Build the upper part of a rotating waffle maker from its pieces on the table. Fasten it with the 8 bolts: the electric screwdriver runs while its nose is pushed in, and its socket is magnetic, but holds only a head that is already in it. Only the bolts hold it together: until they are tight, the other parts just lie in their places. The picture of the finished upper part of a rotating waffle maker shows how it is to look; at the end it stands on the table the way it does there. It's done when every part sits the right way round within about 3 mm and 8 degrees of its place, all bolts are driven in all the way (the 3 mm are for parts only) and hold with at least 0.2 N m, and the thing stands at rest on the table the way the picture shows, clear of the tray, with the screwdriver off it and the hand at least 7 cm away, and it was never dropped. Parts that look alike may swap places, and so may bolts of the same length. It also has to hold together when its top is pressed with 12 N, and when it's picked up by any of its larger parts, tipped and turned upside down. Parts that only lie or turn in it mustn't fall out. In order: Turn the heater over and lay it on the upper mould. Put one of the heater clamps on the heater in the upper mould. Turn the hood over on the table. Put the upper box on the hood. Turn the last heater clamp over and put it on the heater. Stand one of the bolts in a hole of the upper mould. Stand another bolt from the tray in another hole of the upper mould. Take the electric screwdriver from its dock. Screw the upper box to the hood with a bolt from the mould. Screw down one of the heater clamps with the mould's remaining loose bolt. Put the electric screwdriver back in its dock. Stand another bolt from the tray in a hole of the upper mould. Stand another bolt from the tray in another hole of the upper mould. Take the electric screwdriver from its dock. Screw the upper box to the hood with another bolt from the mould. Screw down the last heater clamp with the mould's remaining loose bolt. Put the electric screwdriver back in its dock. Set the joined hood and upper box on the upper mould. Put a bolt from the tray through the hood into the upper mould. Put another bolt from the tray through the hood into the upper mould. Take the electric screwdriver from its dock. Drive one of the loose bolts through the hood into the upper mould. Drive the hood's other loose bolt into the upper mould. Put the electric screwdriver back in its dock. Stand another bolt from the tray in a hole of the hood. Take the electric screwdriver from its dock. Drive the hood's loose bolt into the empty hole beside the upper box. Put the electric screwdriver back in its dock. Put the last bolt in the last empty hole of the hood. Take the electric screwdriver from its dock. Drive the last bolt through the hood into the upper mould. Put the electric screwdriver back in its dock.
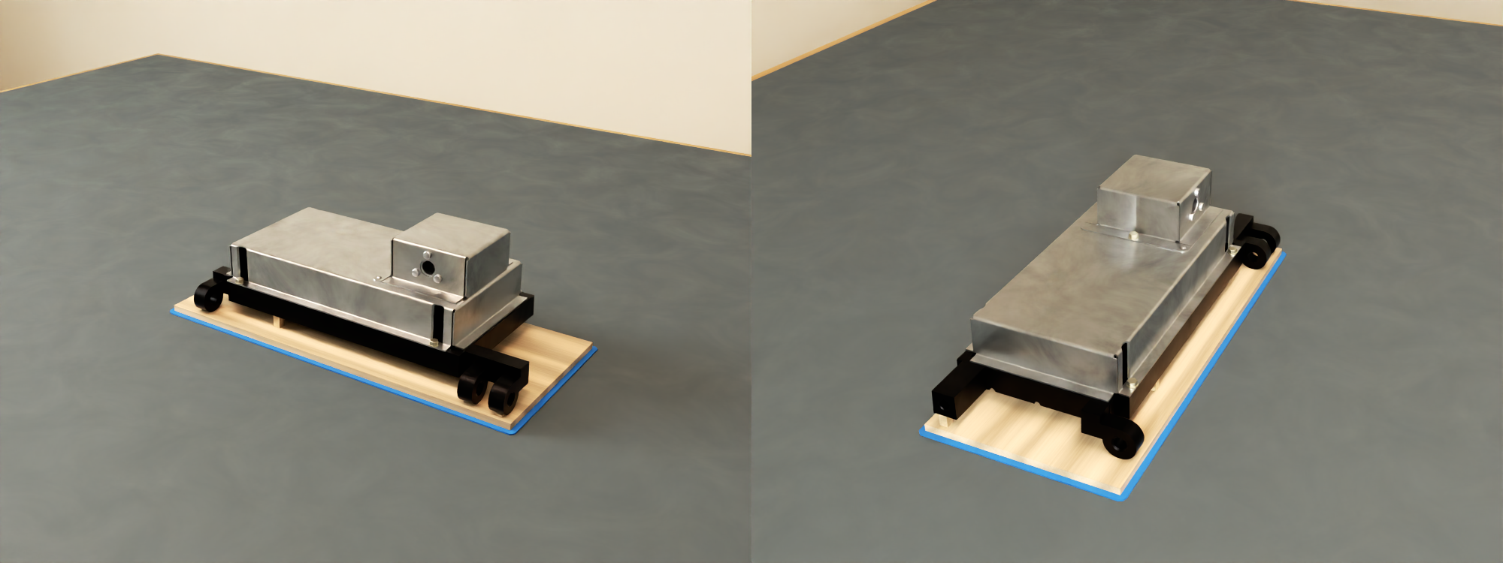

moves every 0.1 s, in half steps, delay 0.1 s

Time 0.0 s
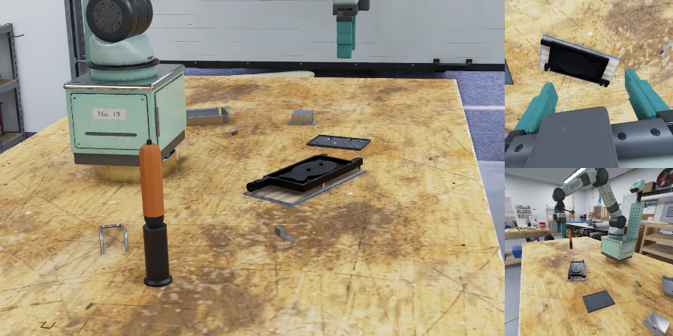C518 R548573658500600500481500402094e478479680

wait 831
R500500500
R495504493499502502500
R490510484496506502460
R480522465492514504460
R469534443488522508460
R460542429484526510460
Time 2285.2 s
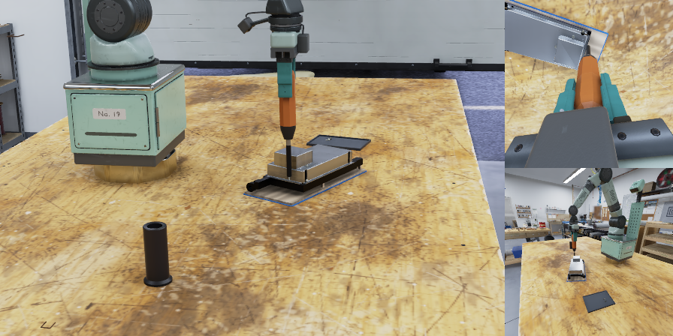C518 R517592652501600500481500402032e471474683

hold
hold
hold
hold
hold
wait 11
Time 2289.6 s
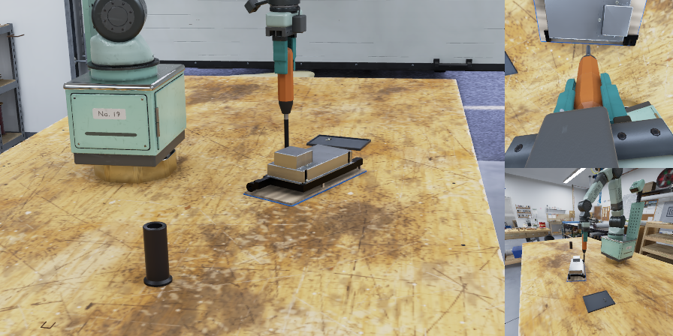C518 R517586685500600500457500410032e462469697

hold
hold
hold
hold
hold
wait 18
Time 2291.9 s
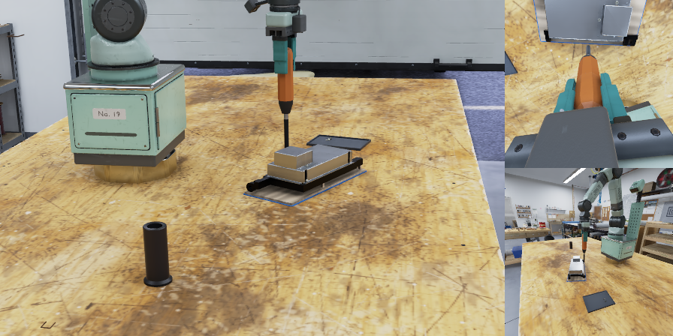C518 R517586685500600500457500410032e462469697

hold
hold
hold
hold
hold
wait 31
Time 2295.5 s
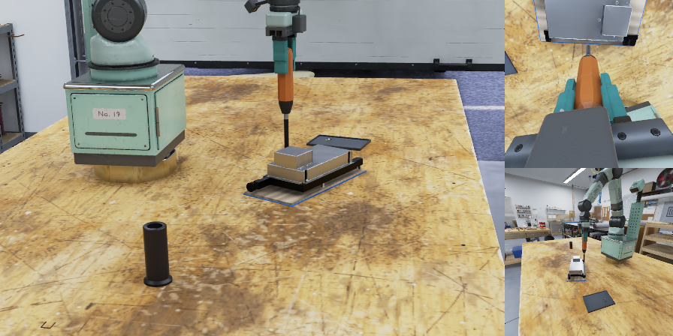C518 R517586685500600500457500410032e462469697

hold
hold
hold
hold
hold
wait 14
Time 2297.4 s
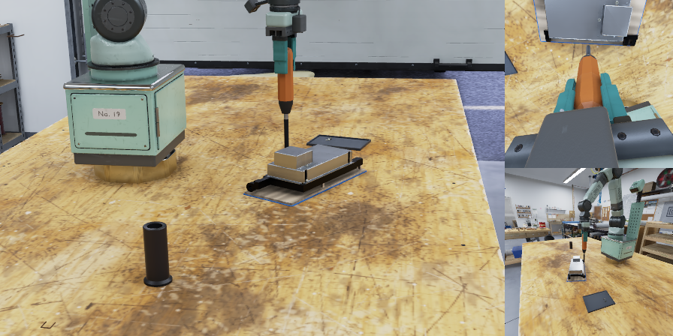C518 R517586685500600500457500410032e462469697

hold
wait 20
R500500500
R501502498
R504506498
R507510495
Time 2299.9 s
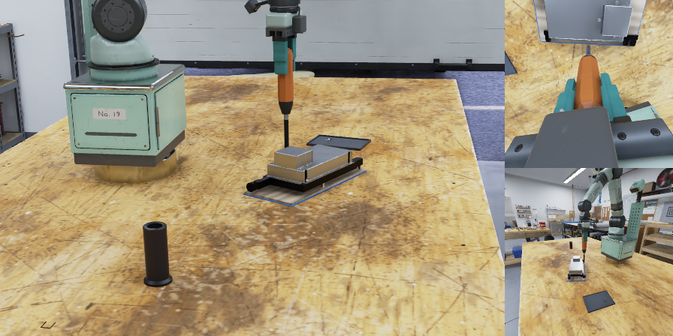C518 R518587685500600500457500410032e463469697

R507512495
R505514497
R503514500
R502514501
R502510501
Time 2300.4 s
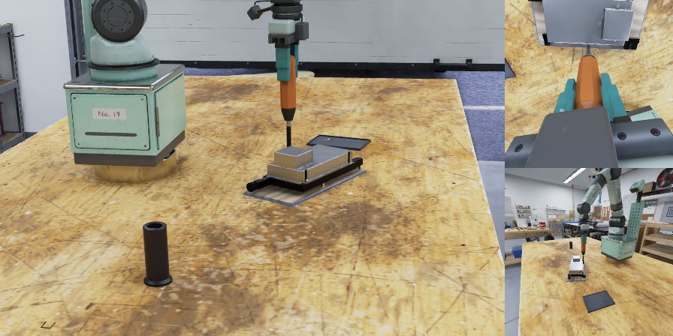C518 R519591684500600500457500410032e467471697

R503506500
R500502500
R500500500
hold
hold
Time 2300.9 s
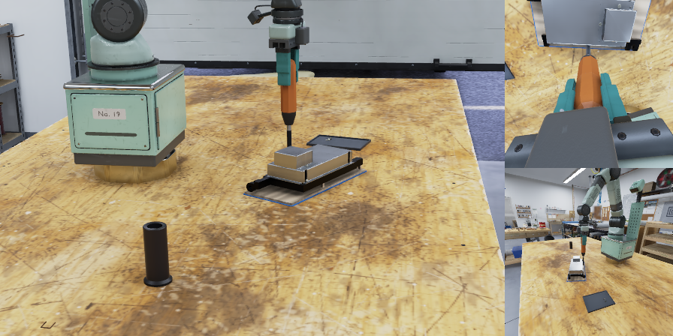C518 R519593684500600500457500410032e468471697

hold
hold
hold
hold
hold
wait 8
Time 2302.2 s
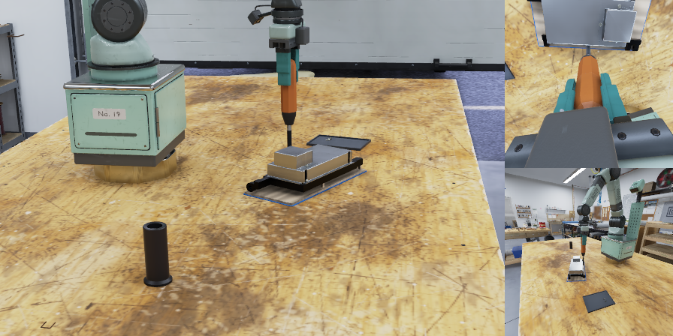C518 R519593684500600500457500410032e468471697

hold
hold
hold
hold
hold
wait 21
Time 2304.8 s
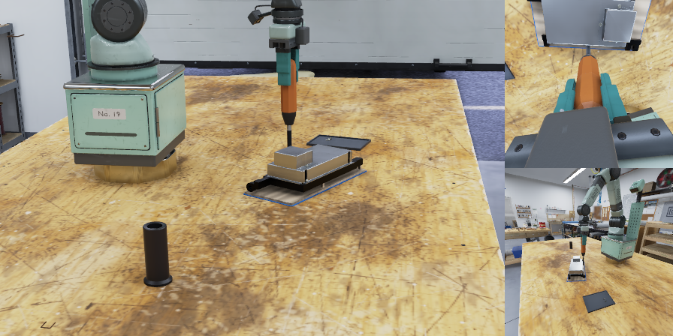C518 R519593684500600500457500410032e468471697

hold
hold
hold
hold
hold
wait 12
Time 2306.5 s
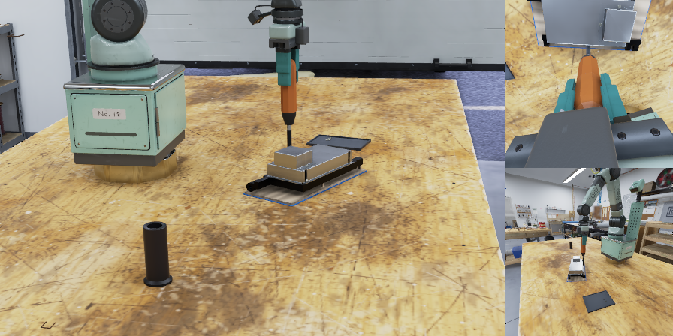C518 R519593684500600500457500410032e468471697

hold
hold
hold
hold
hold
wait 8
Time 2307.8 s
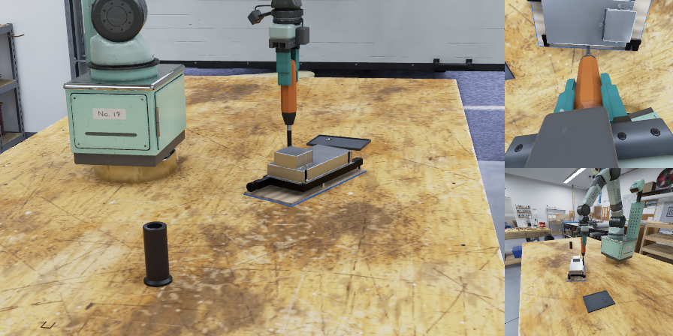C518 R519593684500600500457500410032e468471697

hold
hold
hold
hold
hold
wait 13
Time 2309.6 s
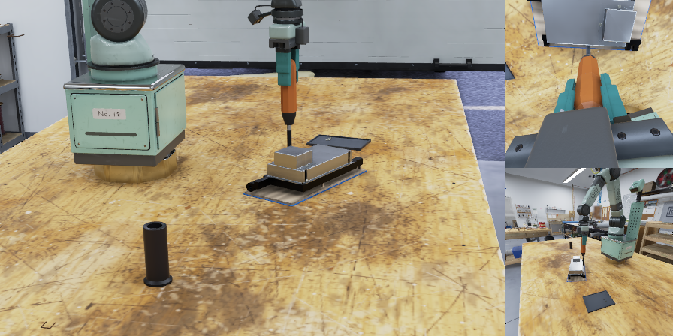C518 R519593684500600500457500410032e468471697

hold
hold
hold
hold
hold
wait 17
